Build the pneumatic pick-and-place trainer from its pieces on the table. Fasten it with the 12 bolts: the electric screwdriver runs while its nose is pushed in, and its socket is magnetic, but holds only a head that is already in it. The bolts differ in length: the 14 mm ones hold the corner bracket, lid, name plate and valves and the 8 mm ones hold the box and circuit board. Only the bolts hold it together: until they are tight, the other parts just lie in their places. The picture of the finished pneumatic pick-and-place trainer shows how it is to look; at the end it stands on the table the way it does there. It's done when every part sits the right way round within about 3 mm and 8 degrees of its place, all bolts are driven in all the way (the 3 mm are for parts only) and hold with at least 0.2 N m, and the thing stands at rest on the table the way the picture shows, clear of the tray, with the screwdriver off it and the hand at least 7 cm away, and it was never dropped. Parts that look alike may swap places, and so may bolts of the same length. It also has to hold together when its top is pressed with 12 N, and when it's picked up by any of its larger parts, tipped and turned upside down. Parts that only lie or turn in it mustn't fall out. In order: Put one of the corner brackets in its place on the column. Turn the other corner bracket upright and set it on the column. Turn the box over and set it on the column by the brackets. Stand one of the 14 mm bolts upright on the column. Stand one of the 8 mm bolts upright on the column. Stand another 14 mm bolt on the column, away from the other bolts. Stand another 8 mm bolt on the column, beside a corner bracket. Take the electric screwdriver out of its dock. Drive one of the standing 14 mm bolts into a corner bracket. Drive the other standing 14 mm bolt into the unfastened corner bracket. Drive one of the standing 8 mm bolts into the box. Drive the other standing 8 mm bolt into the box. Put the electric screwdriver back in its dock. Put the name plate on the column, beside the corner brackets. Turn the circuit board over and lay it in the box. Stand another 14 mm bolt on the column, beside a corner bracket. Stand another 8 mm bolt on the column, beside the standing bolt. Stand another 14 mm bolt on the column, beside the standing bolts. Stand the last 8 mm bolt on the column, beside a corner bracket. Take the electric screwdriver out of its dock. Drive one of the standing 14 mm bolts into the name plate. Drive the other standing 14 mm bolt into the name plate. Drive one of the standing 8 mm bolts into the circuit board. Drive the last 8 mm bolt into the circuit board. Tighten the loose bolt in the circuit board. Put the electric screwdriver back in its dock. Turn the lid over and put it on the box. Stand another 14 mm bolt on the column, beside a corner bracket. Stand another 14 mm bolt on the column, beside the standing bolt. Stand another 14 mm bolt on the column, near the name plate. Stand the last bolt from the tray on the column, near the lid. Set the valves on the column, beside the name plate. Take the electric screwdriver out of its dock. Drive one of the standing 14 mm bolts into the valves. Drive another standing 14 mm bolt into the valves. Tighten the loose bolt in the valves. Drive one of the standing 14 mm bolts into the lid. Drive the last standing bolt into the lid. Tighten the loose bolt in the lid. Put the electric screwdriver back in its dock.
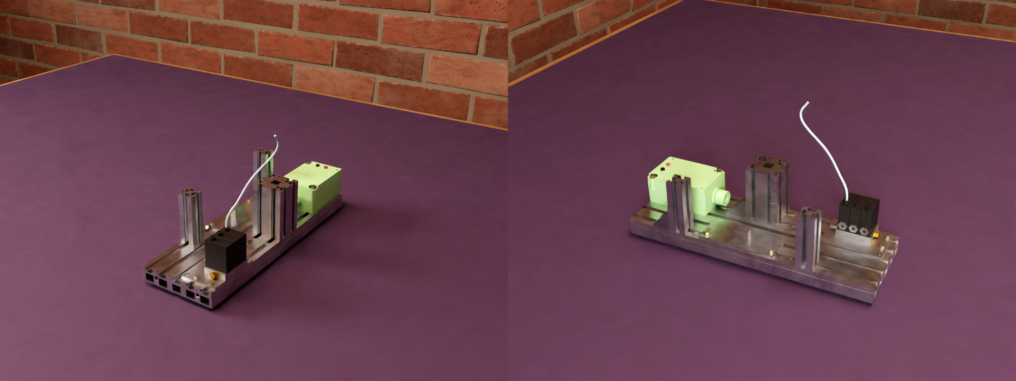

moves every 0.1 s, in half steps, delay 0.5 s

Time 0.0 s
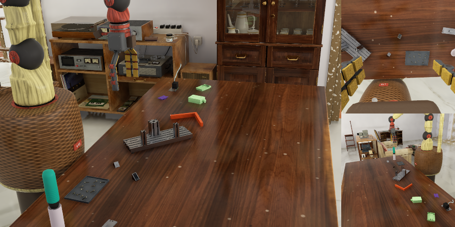C523 R458612580501600500470500405132e377492625

R497498501
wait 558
R501496498 B499500500
R507496497 B497500500
R511496495 B493500500
R515496496 B490500500
R519496493 B488500500
R524498492 B486500500
R527500492 B485500500
R524498492 B486500500
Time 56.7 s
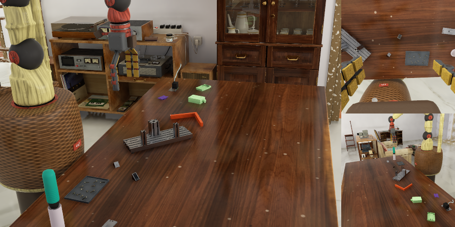C523 R458612579501600500470500405132e377493625

R522496493 B487500500
R519496493 B489500500
R512498496 B492500500
R507498497
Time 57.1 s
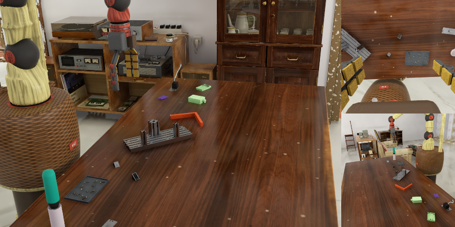C523 R458612580501600500470500405132e376494624

hold
hold
R497496501
hold
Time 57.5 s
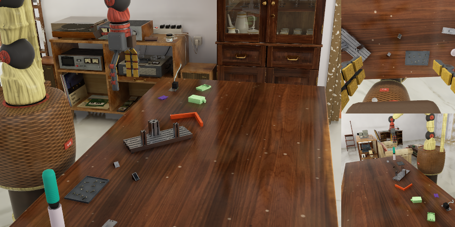C523 R458612580501600500470500405132e375495624

hold
hold
hold
hold
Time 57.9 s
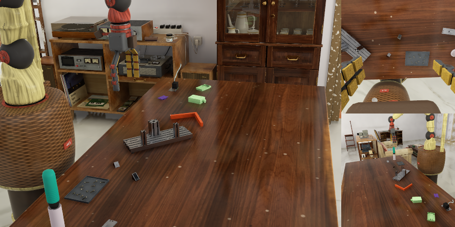C523 R458612579501600500470500405132e375495624

hold
hold
hold
hold
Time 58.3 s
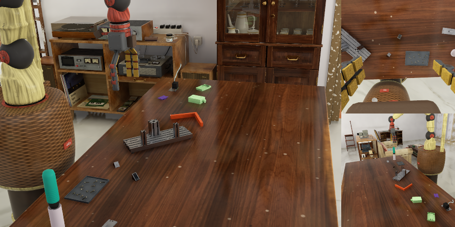C523 R458612580501600500470500405132e375495624

hold
R497500501
R497512501e508518496
R497528501e507534497
R497544501e507550497
R498552499e507560497
R497558501e507566497
R497562501e507570497
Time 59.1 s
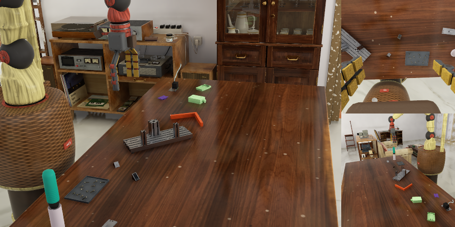C523 R458613580501600500470500405132e375496624

R497560501e506568499
R497556501e507562497
R498544499e507550497
R498530499e507536497
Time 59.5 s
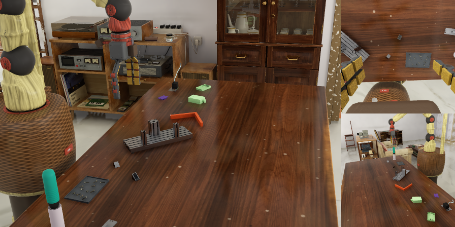C523 R458624580501600500470500405132e376507624

R498512499
hold
hold
hold
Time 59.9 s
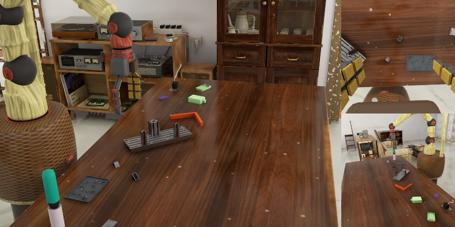C523 R458635580501600500470500405132e376519624

hold
hold
hold
hold
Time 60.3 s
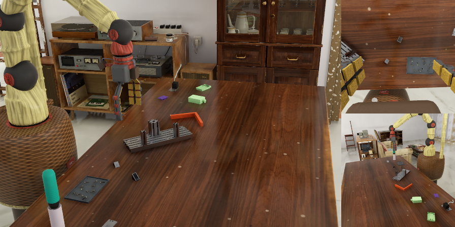C523 R458638579501600500470500405132e375521624

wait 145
R497500501500498500491
R500508500500484500500
R500518500500466500477
R501526498500448500500
R502532497500438500462
R502536497500434500500
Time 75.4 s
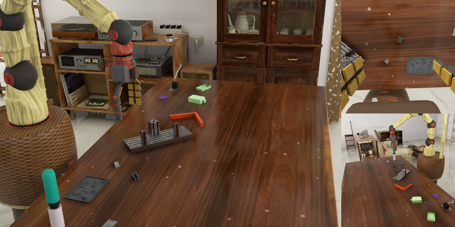C523 R458638579501600500470500405132e376521624

R502538497500434500460
R502534497501432498465
R502532497501432498460
R501532496499432497500
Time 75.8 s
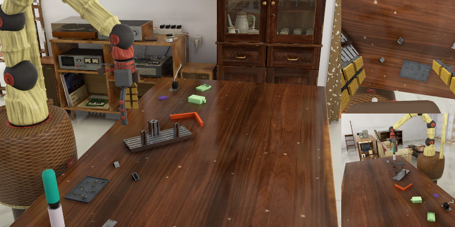C523 R458644579501600500503500400124e378523622

R501534496498432499464
R501534496498432499500
R502534497500432500468
R504534498500432500500
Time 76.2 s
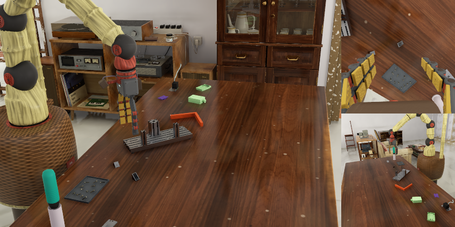C523 R459652579501600501555501416081e382525620

R504534498500432500481
R501536498500432500500
R498534499501432498500
R499532497499432497500
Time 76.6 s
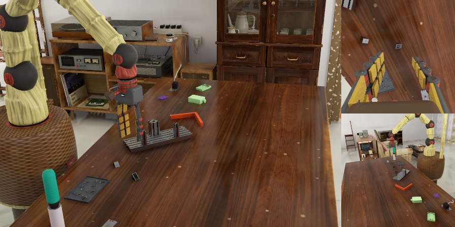C523 R459659577500600501585500447050e386528618

R502532497498432499500
R502534497500432500500
R504534498500432500500
R501534498501432498500
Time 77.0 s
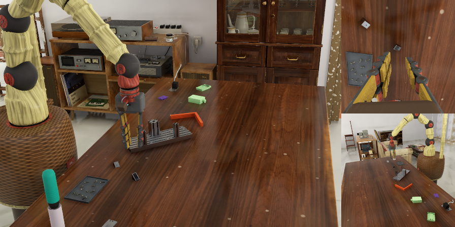C523 R459668576500600502600500499031e390531615

R501534498499436497500
R499546497498456499500
R501560496500480500500
R499552497
